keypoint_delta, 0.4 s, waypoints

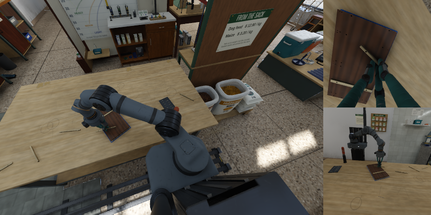R -428 771 330, 0 100 0, 27 0 -96, 13. Base. Camera 804, 0 83 56, 100 0 0

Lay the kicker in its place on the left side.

R501497500501500496499500504 B500500500
